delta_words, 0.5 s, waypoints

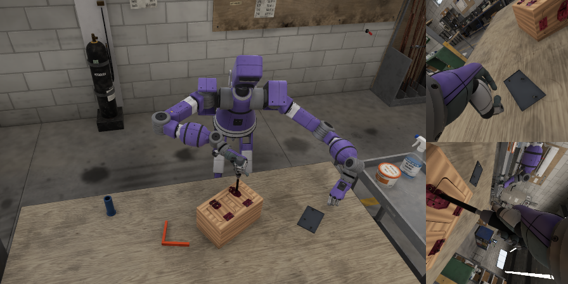R 160 1081 1033, 6 32 -95, 99 7 8, 0, tips 65 96 78, 21 30 72, 6 27 61, -11 24 56. L 634 1255 1045, 0 100 1, 64 -1 77, 7, tips 17 -31 107, 18 -63 107, 7 -43 74, -10 -40 66. Base. Camera 1386, 2 64 77, 100 -3 0

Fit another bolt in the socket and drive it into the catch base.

R left 1 down 1 tipaway 0t500499502i500500495m499503498r500503494 L right 0 open 1t500500501i500500500m500500499r500500500 B500500500
